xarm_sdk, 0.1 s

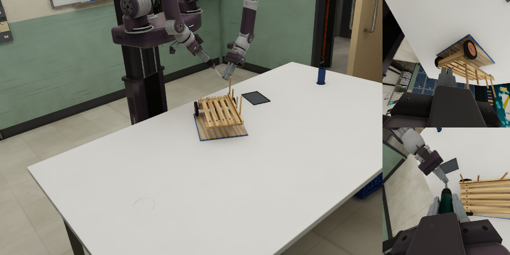R 290 -25 292, 18 64 -75, 77 -56 -30, 31. L 323 99 155, -16 -63 -76, 97 -25 1, 2. Base. Camera 1249 -1344 794, -56 68 -47, 80 60 -8
right.set_servo_cartesian([290.2, -24.7, 292.1, -158.3, -36.6, 40.7])
right.set_gripper_position(283)
left.set_servo_cartesian([323.1, 98.8, 154.6, 179.5, 40.3, 75.3])
left.set_gripper_position(17)
base.move(0.0, 0.0, 0.0)

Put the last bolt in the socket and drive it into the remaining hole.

right.set_servo_cartesian([290.1, -24.8, 292.9, -158.2, -36.7, 40.7])
right.set_gripper_position(188)
left.set_servo_cartesian([323.3, 98.9, 154.5, 179.5, 40.4, 75.4])
left.set_gripper_position(32)
base.move(-0.1, -0.2, 0.0)
